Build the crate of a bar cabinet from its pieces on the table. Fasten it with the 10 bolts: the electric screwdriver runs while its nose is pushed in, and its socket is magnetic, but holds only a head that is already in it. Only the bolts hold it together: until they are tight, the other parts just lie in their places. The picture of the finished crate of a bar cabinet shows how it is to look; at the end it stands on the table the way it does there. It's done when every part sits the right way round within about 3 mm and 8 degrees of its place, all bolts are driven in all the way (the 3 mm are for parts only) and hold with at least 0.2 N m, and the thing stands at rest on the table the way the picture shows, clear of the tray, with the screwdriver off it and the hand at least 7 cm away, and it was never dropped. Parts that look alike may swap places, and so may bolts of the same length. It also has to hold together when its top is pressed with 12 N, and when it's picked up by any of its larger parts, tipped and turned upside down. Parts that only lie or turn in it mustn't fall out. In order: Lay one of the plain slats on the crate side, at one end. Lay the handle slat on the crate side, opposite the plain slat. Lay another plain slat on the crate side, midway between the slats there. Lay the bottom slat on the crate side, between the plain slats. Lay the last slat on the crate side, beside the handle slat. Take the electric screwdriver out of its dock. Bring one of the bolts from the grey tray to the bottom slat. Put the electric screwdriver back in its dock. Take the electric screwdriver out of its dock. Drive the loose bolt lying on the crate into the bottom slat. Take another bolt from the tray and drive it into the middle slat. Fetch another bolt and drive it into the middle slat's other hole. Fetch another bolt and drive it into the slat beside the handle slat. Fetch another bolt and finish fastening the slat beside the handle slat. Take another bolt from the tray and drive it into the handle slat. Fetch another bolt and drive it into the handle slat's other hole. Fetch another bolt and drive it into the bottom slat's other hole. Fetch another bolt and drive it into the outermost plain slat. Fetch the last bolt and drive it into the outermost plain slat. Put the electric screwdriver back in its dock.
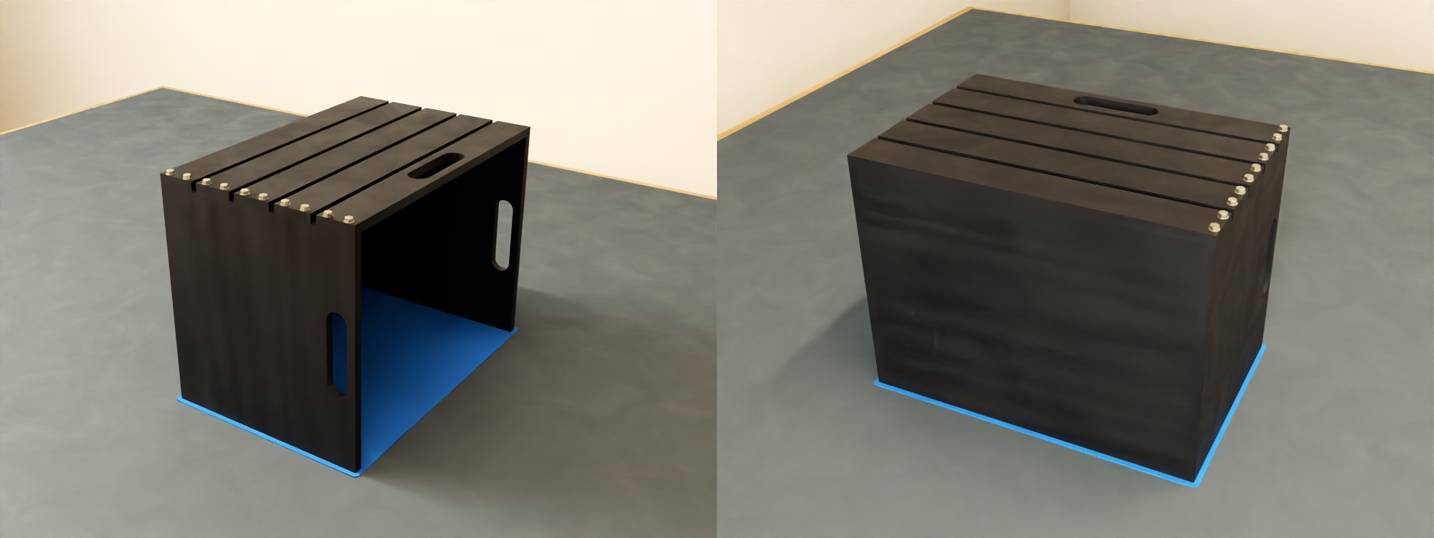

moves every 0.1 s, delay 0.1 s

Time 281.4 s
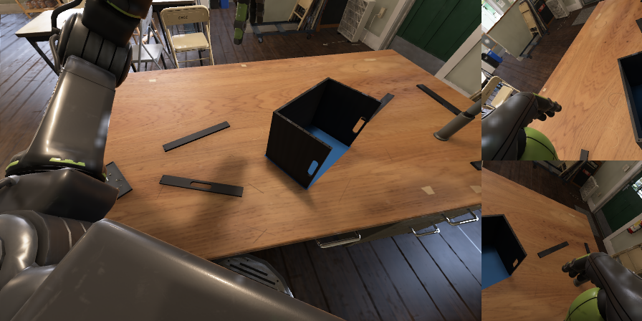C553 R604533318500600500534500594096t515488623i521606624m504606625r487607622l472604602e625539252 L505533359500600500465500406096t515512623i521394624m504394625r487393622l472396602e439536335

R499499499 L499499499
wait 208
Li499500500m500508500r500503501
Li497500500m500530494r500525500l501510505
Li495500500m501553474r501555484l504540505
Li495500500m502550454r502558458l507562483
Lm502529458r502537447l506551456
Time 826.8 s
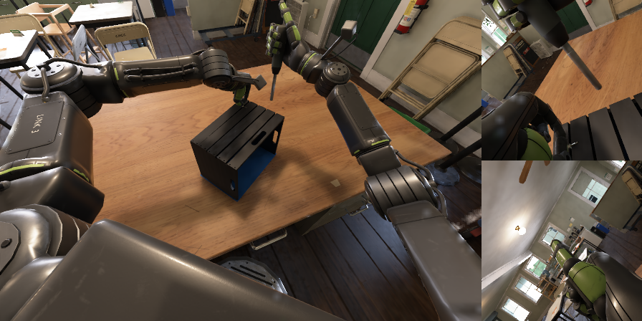C554 R513546389402480507510490599000t567594580i522540573m505535563r489532561l472543572e576580290 L503596384507598516462517409000t517460606i519449608m506456567r490459560l479460554e417551329

L500498499
hold
hold
hold
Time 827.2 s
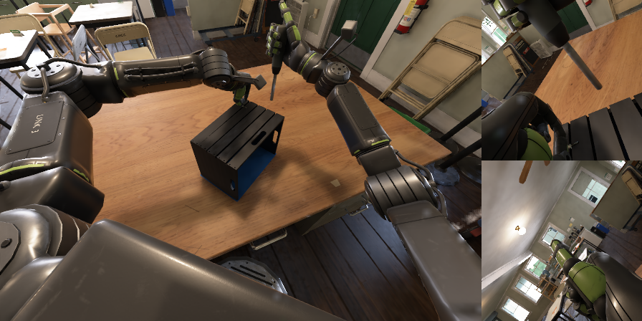C554 R513546389402480507510490599000t567594580i522540573m505535563r489532561l472543572e576580290 L503596384507598516462517409000t517460606i519449608m506456567r490459560l479460554e417551329

L501499498
hold
hold
hold
R500498498
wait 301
R504496496 Li500501498m500500501l500500501
R509494494 Lt501502500i500497499m500500502r500500502l500500502
R518490491 L501501498500503500500t500504500i499493500m500499504r500502504l500500503
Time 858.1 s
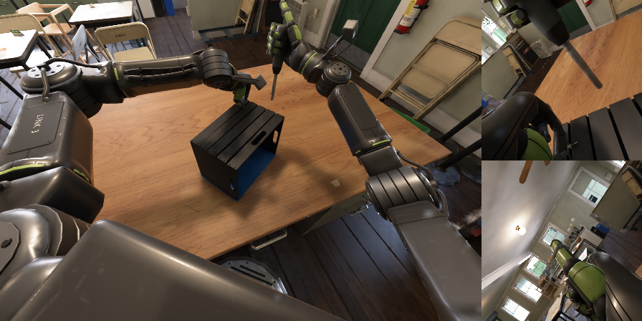C554 R514546389402480507510490599000t567594580i522540573m505535563r489532561l472543572e576580290 L503596384507598516462517409000t517460606i519449608m506456567r490459560l479460554e417551329

R526486489 L502504497501508500500t500505501i499493501m500499504l500500503
R531482486 L502508497501508501500m500499503r500501503
R532481484 L501512497500506501500i500498500m500500502r500499503l500501503
R533480483 L501510498l500501502
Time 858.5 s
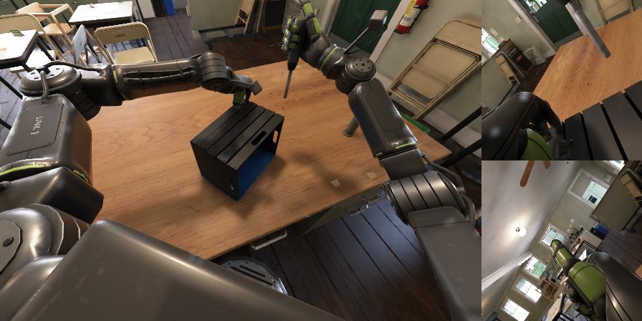C554 R523541385402480508510490599000t567594580i522540573m505535563r489532561l472543572e585579287 L504598384508598516454518413001t517465607i518441608m507455572r491461564l479460558e416552328

R535480484e525491489 L500507498m500501501
R533482485 Lm500501501
R531484486 L500501498
R524488489 Lm500500501
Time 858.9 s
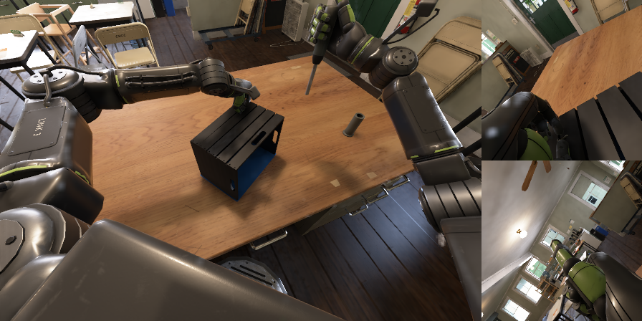C554 R539533378402480508510490599000t567594580i522540573m505535563r489532561l472543572e596576282 L504601384508598515452517414001t517464606i518441608m507456573r491460566l479461560e415554328

R518491491
R509494494
R504496497 Lt501502501
R500498498
